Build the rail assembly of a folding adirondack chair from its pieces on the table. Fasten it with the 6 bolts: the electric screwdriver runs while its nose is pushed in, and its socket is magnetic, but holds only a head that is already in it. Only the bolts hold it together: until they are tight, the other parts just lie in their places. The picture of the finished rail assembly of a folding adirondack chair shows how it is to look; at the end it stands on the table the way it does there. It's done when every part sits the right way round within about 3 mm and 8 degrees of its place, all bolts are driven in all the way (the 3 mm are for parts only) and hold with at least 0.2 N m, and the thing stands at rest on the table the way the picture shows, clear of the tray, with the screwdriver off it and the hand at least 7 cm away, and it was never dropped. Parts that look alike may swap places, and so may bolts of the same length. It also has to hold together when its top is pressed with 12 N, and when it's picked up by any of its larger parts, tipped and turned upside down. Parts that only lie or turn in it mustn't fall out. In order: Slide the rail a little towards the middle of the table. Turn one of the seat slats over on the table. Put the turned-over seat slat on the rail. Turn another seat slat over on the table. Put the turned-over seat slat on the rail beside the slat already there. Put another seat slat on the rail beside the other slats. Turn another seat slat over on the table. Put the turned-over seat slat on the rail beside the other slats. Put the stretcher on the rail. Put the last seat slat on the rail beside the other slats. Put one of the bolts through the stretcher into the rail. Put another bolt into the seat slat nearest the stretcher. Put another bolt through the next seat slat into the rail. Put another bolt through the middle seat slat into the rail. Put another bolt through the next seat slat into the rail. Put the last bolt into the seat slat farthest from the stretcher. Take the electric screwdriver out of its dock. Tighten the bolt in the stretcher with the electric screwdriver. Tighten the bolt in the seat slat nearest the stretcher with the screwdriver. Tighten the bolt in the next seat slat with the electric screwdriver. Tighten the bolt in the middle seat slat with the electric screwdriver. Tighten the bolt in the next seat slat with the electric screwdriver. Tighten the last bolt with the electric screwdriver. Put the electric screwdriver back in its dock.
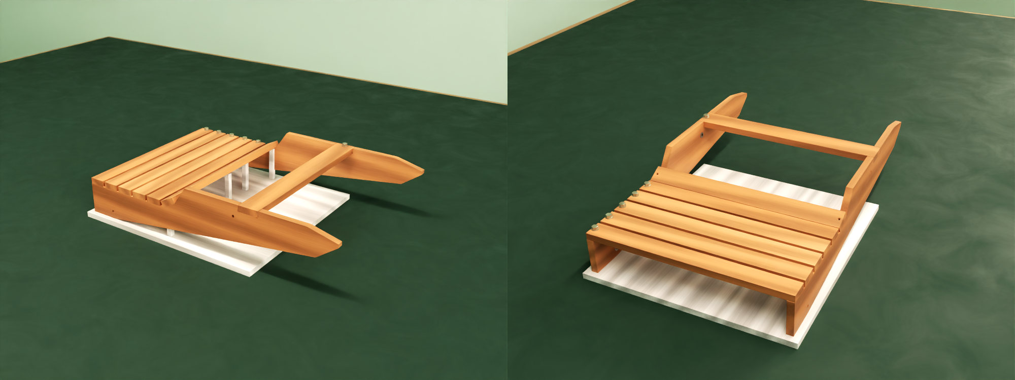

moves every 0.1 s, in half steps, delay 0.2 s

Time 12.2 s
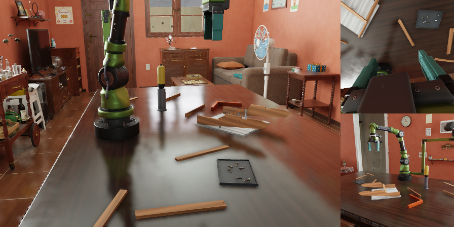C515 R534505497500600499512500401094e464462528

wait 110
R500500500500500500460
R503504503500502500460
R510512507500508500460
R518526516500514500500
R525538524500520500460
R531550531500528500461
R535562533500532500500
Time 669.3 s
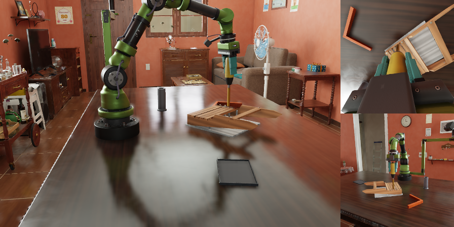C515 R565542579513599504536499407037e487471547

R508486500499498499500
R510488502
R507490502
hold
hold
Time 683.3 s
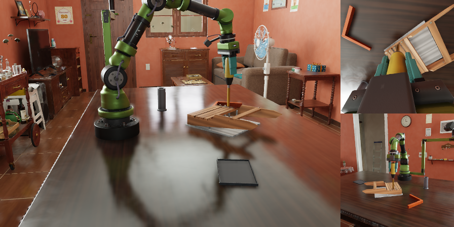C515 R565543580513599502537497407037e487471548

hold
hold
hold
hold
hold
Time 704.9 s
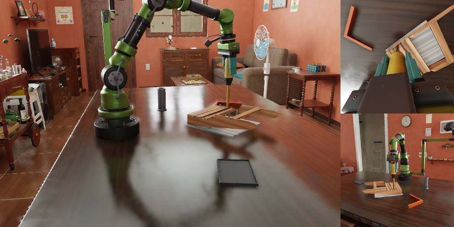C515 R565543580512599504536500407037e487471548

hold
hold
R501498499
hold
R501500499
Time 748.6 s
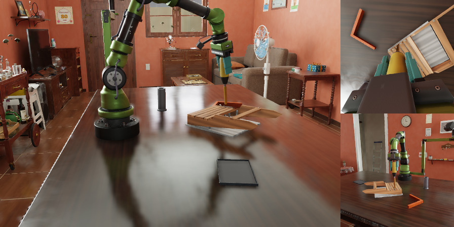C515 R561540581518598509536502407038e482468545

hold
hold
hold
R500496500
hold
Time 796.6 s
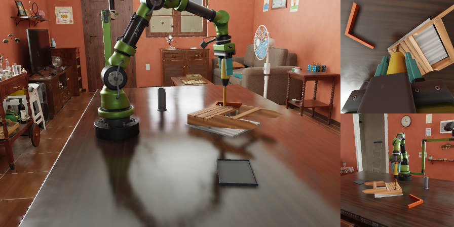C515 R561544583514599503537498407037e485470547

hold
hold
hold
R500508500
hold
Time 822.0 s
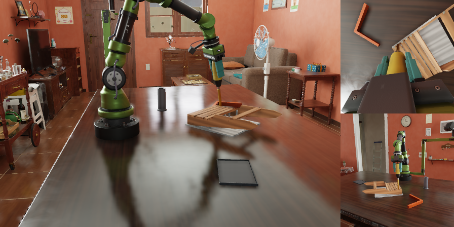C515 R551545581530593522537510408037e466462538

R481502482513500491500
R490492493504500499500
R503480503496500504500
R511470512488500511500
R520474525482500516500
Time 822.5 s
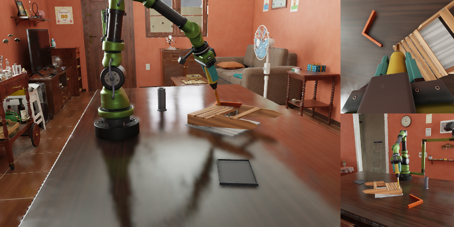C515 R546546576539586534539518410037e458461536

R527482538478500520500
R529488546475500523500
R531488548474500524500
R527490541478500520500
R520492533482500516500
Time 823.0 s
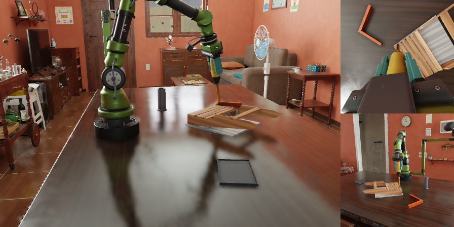C515 R552541585522596515537506407037e476465542

R512494522490500509500
R505496509
hold
hold
hold
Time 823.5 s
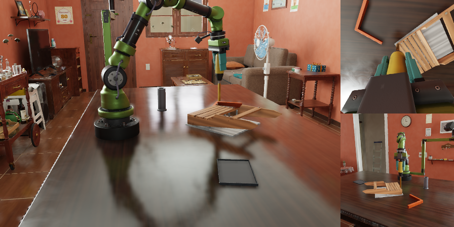C515 R556540591512599504536499407037e485470547

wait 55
R496500501
R492504500
R487508501
R489510500
R494508500
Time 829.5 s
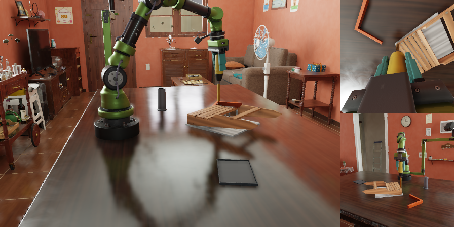C515 R555541591512599504536499407037e483469547

R500504500
R500502500
hold
hold
R500500500
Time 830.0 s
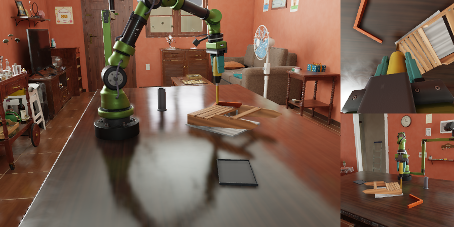C515 R554542591512599504536499407037e483469547

hold
hold
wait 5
R497500500
R494502500
R496502498
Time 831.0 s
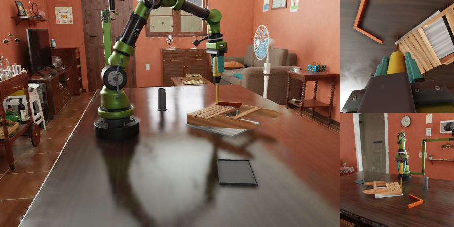C515 R554542591512599504536499407037e483469547

R496502496
hold
R497500497500500500500
hold
hold
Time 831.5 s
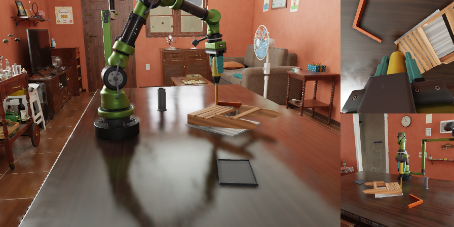C515 R553543591513599504536499407037e482468546

hold
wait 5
R499498499
hold
R496498498
hold
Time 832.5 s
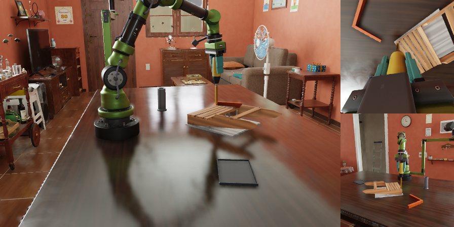C515 R553543590513599504537499407037e482468546

hold
R499500499
hold
hold
hold
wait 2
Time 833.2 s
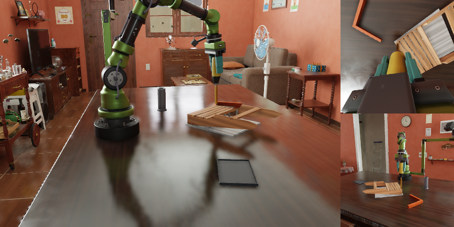C515 R552543590513599505537499407037e481468546

hold
R500500500
R501500501
R501500504
hold
R501500504
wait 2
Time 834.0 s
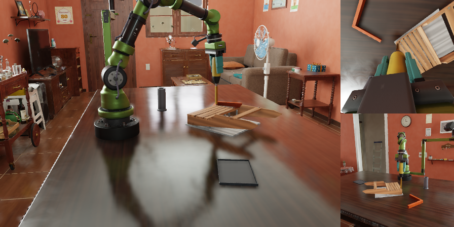C515 R553543591512599503536499407037e482468546

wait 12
R501502501
hold
hold
hold
hold
hold
hold
hold
hold
R500504500
R501506501
R501506501
R500508500
hold
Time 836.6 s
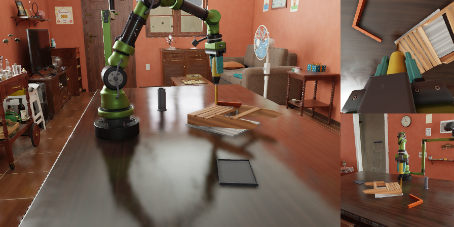C515 R553543591512599503536499407037e483469547

hold
hold
hold
R500502500
R500498500
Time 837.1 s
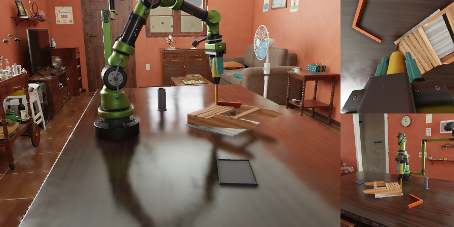C515 R553543591513599504536499407037e482469547

R500498500
R500498500
hold
hold
hold
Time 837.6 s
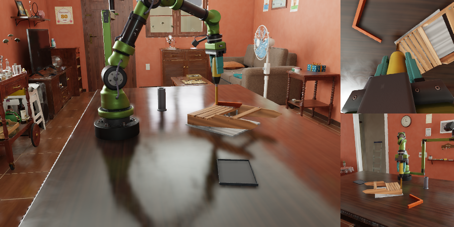C515 R553543591513599504536499407037e482469546

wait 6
R499500501
hold
hold
hold
hold
hold
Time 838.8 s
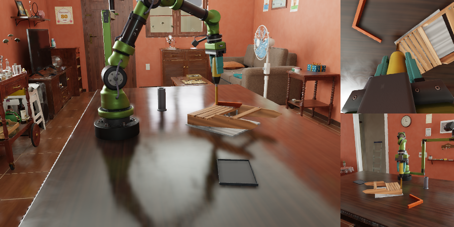C515 R553543591513599504536499407037e482469547

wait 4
R500502500
R500504500
R500508500
R500512500
hold
hold
hold
R500508500
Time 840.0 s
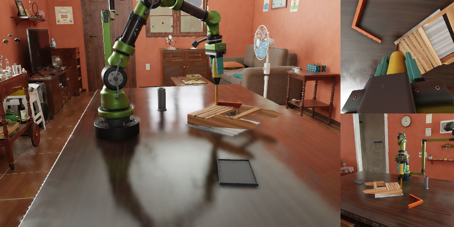C515 R553544591513599504536499407037e483469547

hold
hold
hold
hold
hold
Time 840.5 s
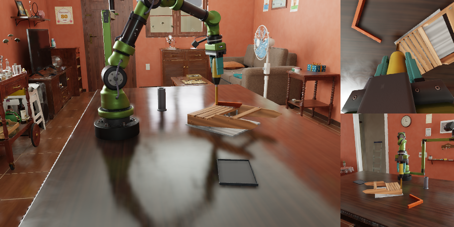C515 R553544591513599504536499407037e483469547

hold
hold
R499508499
hold
hold
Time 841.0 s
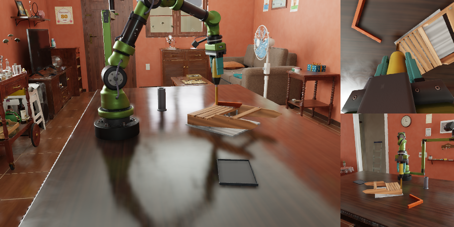C515 R553544591513599504537499407037e483469547

hold
hold
R500508500
hold
hold
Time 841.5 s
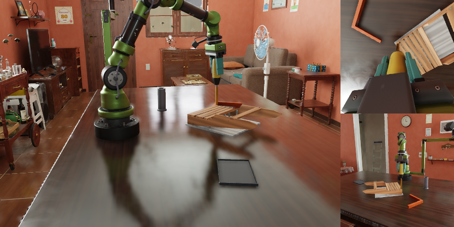C515 R553544591513599504537499407037e483469546

R500506500
hold
hold
hold
hold
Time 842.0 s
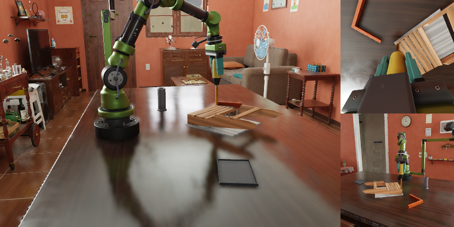C515 R553544591513599504537499407037e483469547

hold
R500506500
R501508499
hold
R501508499
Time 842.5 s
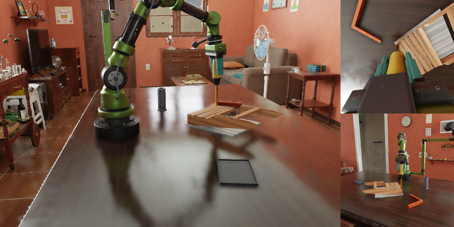C515 R553545591512599504537499407037e483469547

hold
hold
R501508499
hold
R500508500
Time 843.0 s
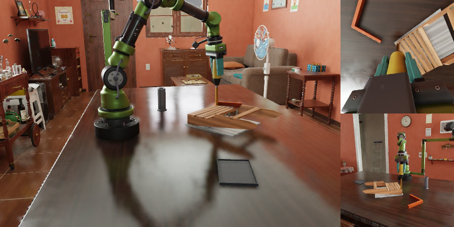C515 R553545591512599504537499407037e483469547

hold
hold
hold
hold
hold
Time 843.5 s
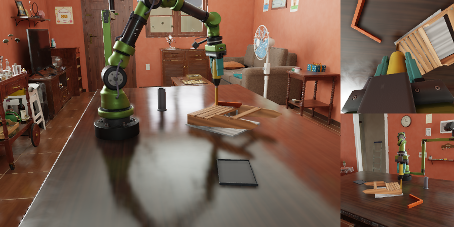C515 R553545591512599504537499407037e483469547

hold
R500508500
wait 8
R499506499
R500502500
R501498499
R501498499
hold
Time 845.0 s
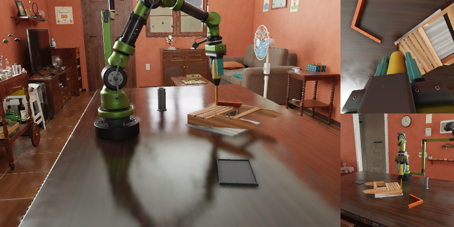C515 R553545591512599504537499407037e483469547

R501500499
hold
hold
hold
hold
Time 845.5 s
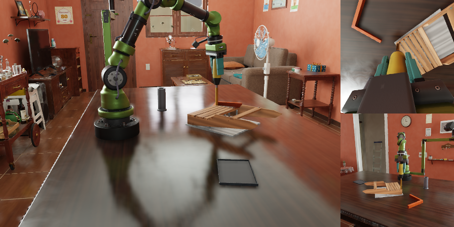C515 R553544591512599504536500407037e483469546

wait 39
R499500499
R496500496504500496500
R489502491509500492500
R482504484513500485500
R477506478519500480500
R474506472522500480500
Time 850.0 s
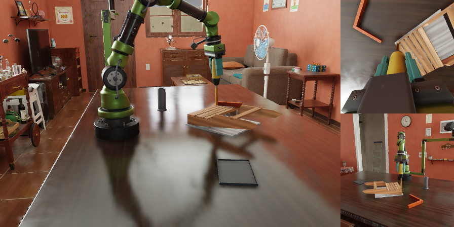C515 R551545588519598511537503407037e477466543

R471508472522500480500
R471510475522500480500
R474510478519500482500
R482506484512500489500
R491500490504500496500
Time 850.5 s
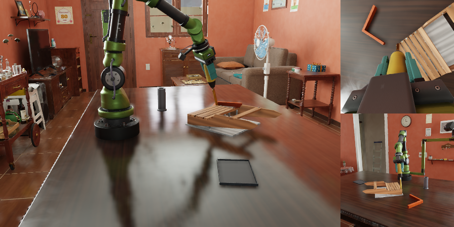C515 R544547581538587531538516409037e458461537

R499488499499498501500
R504478504494498505500
R507476507493500507500
R505478506493500507500
R503478506496500504500
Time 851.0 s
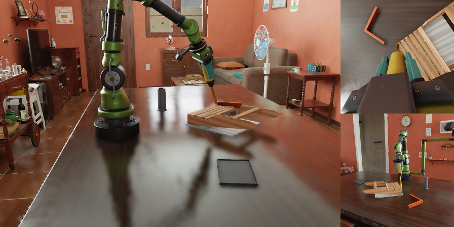C515 R543544581537588530539515409037e457460537

R498474507499498501500
R489464515497494500500
R481456526493490501500
R469454540489482502500
R456458549486476502500
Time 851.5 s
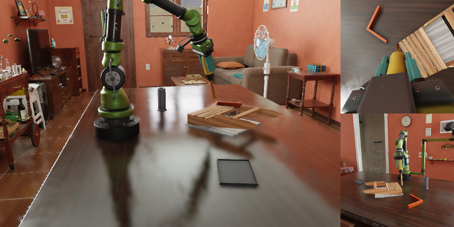C515 R542536584533590527542512410037e455460537

R445464556484472504500
R440470558483470505500
R437476555484470506500
R431480552484470506500
R430484548487470507500
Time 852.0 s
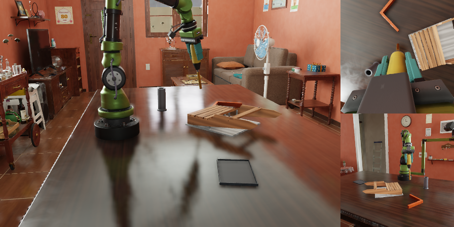C515 R527527599523595520563501423037e454460538

R430486545487470507500
R427490542488470508500
R426496541488470508500
R429500538490472507500
R432502533493476507500
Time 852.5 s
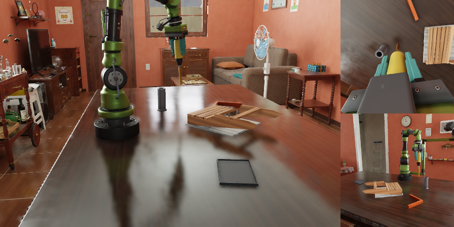C515 R507524611512598513583497444037e455460540

R438504527494484505500
R447506522497492503500
R463510515499496501500
R474514510
R486528505
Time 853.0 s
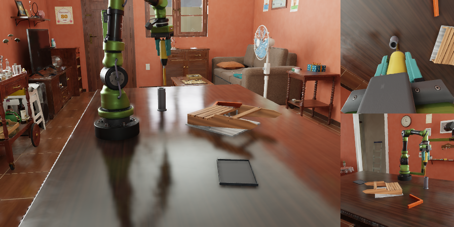C515 R492526618507599510590498456037e455461542

R493540501
R499554501
R500562503
R500562500
R501558499
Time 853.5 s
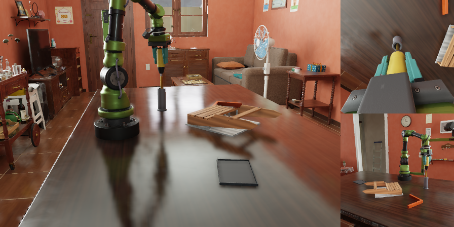C515 R490539619507599510590498456037e458461544

R501548499
R500534500
R500520500
R500512500
hold
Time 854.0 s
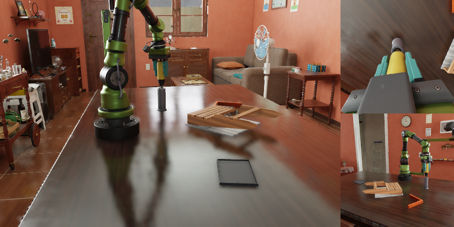C515 R490551619507599510590498456037e462462546

hold
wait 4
R500500500
R499504499
R499506499
R499506499
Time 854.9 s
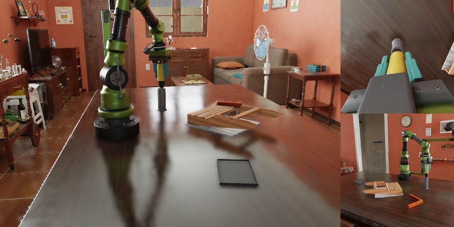C515 R490552619507599510590498456037e463462546

R497506500500500503500
R499508501
R500508500
R500508500
hold
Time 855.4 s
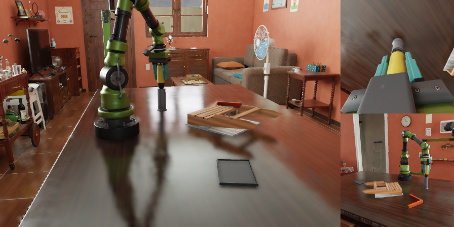C515 R490554619506599510590499456037e464463547

R497502500
hold
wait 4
R497502500500500500533
hold
hold
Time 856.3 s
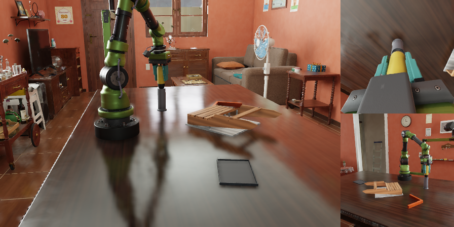C515 R490555619507599510590498456037e464463547

R497500500500500503500
hold
hold
hold
hold
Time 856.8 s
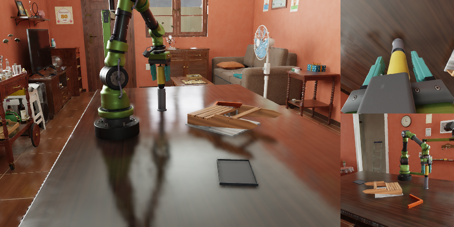C515 R490555619506599510590499456070e464463547

hold
R500496500
R501486501
R500468500
R499450499
R500432500
